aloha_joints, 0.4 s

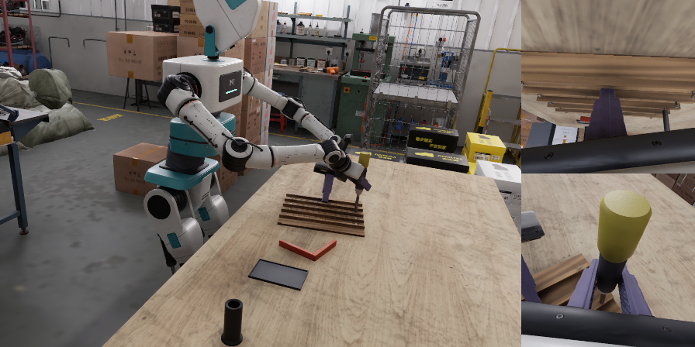R joints 60 20 -60 65 -99 45 -31, 665 16 129, 41 68 -60, 85 -52 0, 30. L joints 59 35 -80 71 117 -49 120, 532 53 27, 6 -75 -66, 96 23 -17, 0. Torso joints 356. Base. Camera 757 -1478 678, -29 89 -35, 94 33 7
[1.026, 0.610, -1.395, 1.240, 2.035, -0.857, 2.097, 0.00, 1.039, 0.342, -1.055, 1.139, -1.726, 0.780, -0.540, 0.24, 0.356, 0.000, 0.000, 0.000]

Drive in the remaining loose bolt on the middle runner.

[1.020, 0.595, -1.411, 1.213, 2.022, -0.862, 2.098, 0.00, 1.032, 0.332, -1.056, 1.117, -1.723, 0.773, -0.560, 0.00, 0.355, 0.000, 0.000, 0.000]
